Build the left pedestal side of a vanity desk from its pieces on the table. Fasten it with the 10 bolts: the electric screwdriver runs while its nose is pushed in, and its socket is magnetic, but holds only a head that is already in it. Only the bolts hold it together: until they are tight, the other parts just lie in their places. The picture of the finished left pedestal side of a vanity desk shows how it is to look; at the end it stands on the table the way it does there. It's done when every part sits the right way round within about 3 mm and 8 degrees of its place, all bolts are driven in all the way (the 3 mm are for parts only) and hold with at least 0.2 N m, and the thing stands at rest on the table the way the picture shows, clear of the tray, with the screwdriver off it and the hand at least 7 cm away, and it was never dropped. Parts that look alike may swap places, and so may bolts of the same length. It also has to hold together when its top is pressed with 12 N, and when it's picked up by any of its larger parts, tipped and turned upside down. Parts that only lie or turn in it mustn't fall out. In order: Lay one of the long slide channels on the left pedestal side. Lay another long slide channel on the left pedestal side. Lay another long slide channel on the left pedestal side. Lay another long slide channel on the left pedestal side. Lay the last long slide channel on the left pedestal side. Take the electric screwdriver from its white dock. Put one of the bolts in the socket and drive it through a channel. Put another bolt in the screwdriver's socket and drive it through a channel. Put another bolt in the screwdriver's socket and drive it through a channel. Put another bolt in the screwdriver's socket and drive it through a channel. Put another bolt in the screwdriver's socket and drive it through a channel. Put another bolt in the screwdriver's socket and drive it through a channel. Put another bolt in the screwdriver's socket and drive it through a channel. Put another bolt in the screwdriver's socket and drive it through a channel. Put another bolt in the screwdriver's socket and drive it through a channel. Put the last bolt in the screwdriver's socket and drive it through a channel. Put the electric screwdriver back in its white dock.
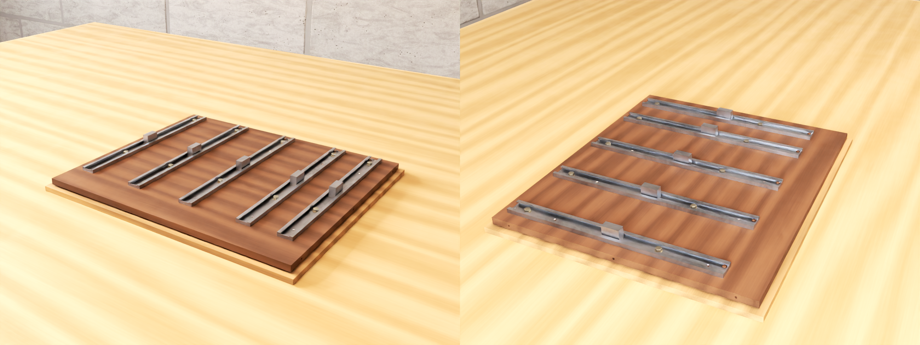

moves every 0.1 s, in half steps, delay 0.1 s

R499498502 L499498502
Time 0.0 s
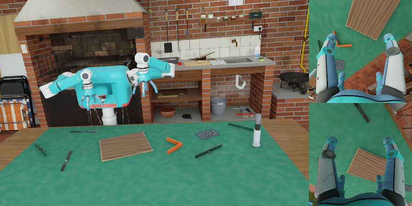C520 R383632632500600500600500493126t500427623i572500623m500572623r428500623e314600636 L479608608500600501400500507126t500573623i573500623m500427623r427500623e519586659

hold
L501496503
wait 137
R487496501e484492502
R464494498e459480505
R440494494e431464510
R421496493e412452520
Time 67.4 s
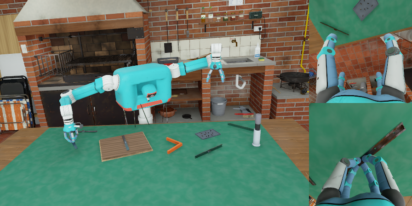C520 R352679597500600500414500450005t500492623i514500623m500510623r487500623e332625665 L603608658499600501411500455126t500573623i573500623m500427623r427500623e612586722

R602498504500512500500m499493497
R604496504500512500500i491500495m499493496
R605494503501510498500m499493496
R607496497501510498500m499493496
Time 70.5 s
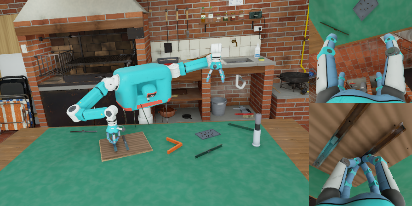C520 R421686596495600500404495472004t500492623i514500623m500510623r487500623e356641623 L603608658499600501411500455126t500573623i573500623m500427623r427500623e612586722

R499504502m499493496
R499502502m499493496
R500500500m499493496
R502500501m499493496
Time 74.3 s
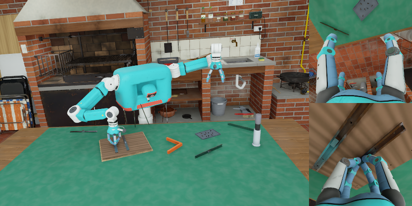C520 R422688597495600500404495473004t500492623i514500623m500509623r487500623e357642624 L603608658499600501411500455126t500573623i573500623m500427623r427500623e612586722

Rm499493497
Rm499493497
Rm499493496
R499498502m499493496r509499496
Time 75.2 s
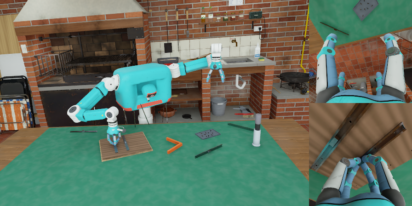C520 R421688597495600500404495472004t500492623i514500623m500509623r487500623e357642624 L603608658499600501411500455126t500573623i573500623m500427623r427500623e612586722

Ri491499496m499493496r509499496
Ri491499496m499493496r509499496
Ri491499496m499493496r509499496
Ri491499496m499493497r509499496
Ri491499496m499493497r509499496
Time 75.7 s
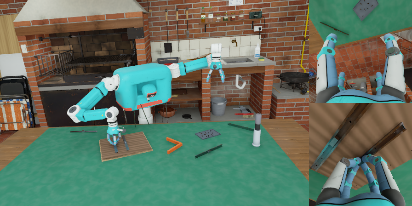C520 R421688597495600500404495472004t500492623i514500623m500509623r487500623e357642624 L603608658499600501411500455126t500573623i573500623m500427623r427500623e612586722

Ri491499496m499493496r509499496
Ri491499496m499493496r509499496
R500498500i491499496m499494496r509499496
Ri491499496m499493496r509499496
Ri491499496m499493496r509499496
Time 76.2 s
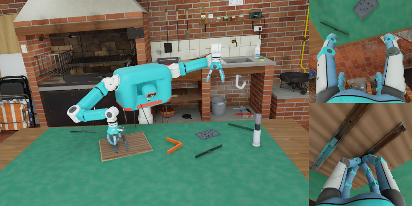C520 R421688597495600500404495472004t500492623i514500623m500509623r487500623e357642624 L603608658499600501411500455126t500573623i573500623m500427623r427500623e612586722

Ri491499496m499493497r509499496
Ri491499496m499493497r509499496
Ri491499496m499493497r509499496
Ri491499496m499493496r509499496
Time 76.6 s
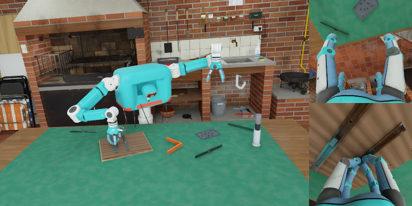C520 R421688597495600500404495472004t500492623i514500623m500510623r487500623e357642624 L603608658499600501411500455126t500573623i573500623m500427623r427500623e612586722

Ri491499496m499493496r509499496
Ri491499496m499493496r509499496
Ri491499496m499493497r509499496
Ri491499496m499493497r509499496
Ri491499496m499493497r509499496
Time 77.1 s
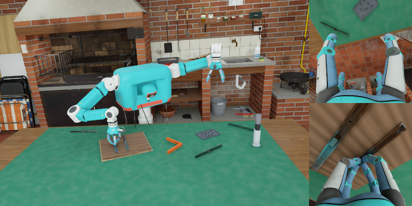C520 R421688597495600500404495472004t500492623i514500623m500510623r487500623e357642624 L603608658499600501411500455126t500573623i573500623m500427623r427500623e612586722

Rt500503498i491499496m499493496r509499496
Ri491499496m498493496r509499496
Ri491499496m498493496r509499496
Rt500504498i493500497
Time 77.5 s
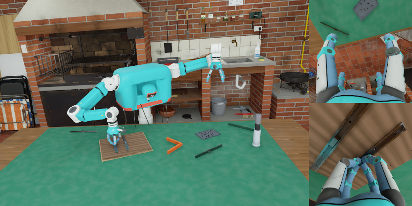C520 R421689597495600500404495472003t500493622i512500623m500509623r488500623e357642624 L603608658499600501411500455126t500573623i573500623m500427623r427500623e612586722

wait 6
Rt500502499i496500498m500496498r504500498
Rt500501500i499500500m500499500r501500500
Rt500499500i501500500m500501500r499500500
Rt500497500i503500500m500503500r497500500
Rt500495500i504500500m500505500r496500500
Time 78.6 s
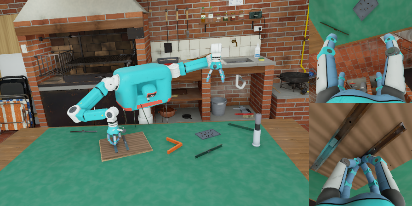C520 R421689597495600500404495472003t500493622i513500623m500509623r487500624e357642624 L603608658499600501411500455126t500573623i573500623m500427623r427500623e612586722

Rt500490500i507500500m500510500r493500500
Rt500483501i514500500m500520500r486500500
Ri511500500m500515500r489500500
Ri507500500
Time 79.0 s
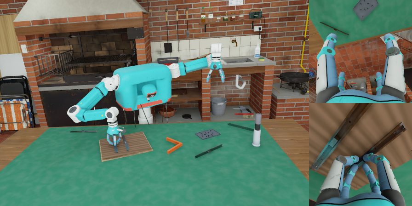C520 R421689597495600500404495472022t500483623i520500623m500517623r481500623e357642624 L603608658499600501411500455126t500573623i573500623m500427623r427500623e612586722

Rm500503501
hold
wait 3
R500494500
R500490500
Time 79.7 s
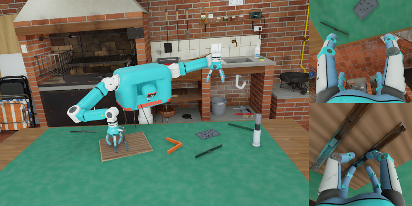C520 R421689597495600500404495472040t500473623i527500623m500527623r473500623e357642624 L603608658499600501411500455126t500573623i573500623m500427623r427500623e612586722

R500482500
R500470500
R498456499e494468482
R497446501e488446476
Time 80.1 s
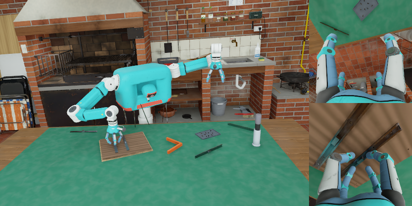C520 R422685597495600500404495472040t500473623i527500623m500527623r473500623e357641623 L603608658499600501411500455126t500573623i573500623m500427623r427500623e612586722

R497446501
R499456502e495462485
R499472502
hold
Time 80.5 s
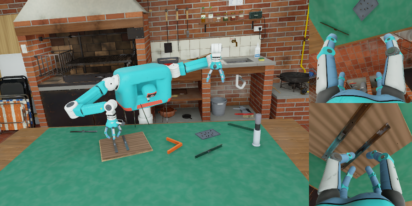C520 R421675597495600500404495472040t500473623i527500623m500527623r473500623e355631619 L603608658499600501411500455126t500573623i573500623m500427623r427500623e612586722

R499494502
hold
hold
hold
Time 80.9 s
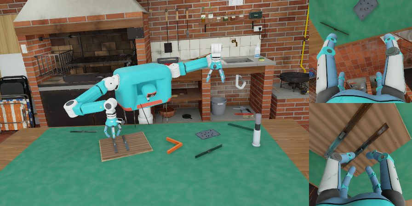C520 R421674597495600500404495472040t500473623i527500623m500527623r473500623e355630618 L603608658499600501411500455126t500573623i573500623m500427623r427500623e612586722

hold
R497498503 L499496497 B497500494
R487498505500504500500 L493496486500504500500 B492500481
R468496515500508500500 L483496469500508500500 B486500465
R451496523500510500500 L472496452500512500500 B480500450
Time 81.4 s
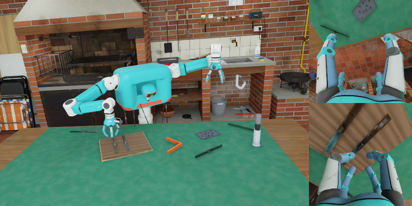C520 R415674601495600500403495477040t500473623i527500623m500527623r473500623e352630623 L600608653499600501408499460126t500573623i573500623m500427623r427500623e612586720

R450498527498512499500 L467496445498512499500 B475499439
R452498526500512500500 L463498448498512499500 B471498428
R454496526500510500500 L465498455500510500500 B469497418
R461496525500510500500e476478546 L465496464500510500500 B470496412
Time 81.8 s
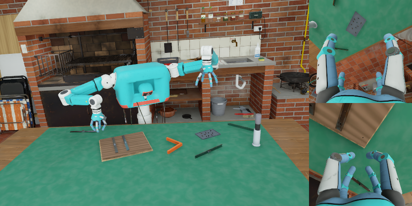C520 R388674627495600501400495500040t500473623i527500623m500527623r473500623e331622659 L580608636499600501402499482126t500573623i573500623m500427623r427500623e605587698

R470498520500508500500e485500541 L469498470500508500500 B472495408
R482498512500504500500e494514530 L479498483e487492484 B475494413
R497496501e504520506 L496498498 B479493422
R511496485500496500500 L516494518498496499500 B484491437
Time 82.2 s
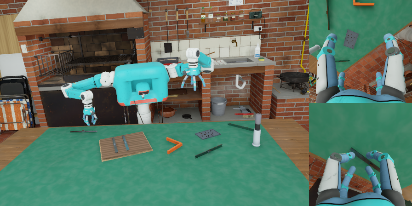C520 R367673657496600502403496522040t500473623i527500623m500527623r473500623e319621704 L556607623499600501400499503126t500573623i573500623m500427623r427500623e593586679

R525500465500490500500 L537500531500490500500 B490490459
R535496452500486500500 L552498541500486500500 B497489471
R532496455502486501500 L547498537500488500500 B504488474
R516498472 L528498522500492500500 B510487470
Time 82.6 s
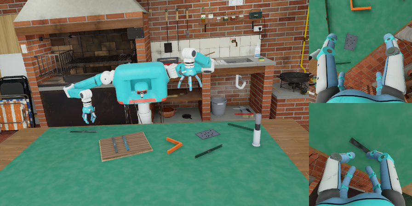C520 R365673662496600502403496525040t500473623i527500623m500527623r473500623e319625716 L552608622500600501400500507126t500573623i573500623m500427623r427500623e592586674

R502500490e499496491 L504498506 B517486467
R495498502 L493498497 B522485464
R492498508500502500500 L489498491500504500500 B526484456
R489498515500504500500 L479498489500506500500 B528483451
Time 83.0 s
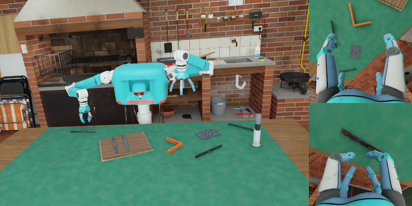C520 R356674668496600503407495537040t500473623i527500623m500527623r473500623e318626726 L538608605500600501402500519126t500573623i573500623m500427623r427500623e585586650

R488498519500504500500 L476496490 B530481449
R489498515500504500500 L481498494500502500500 B530480452
R494496504 L495496502 B527478459
R498496490500496500500 L509496510500498500500 B524477469
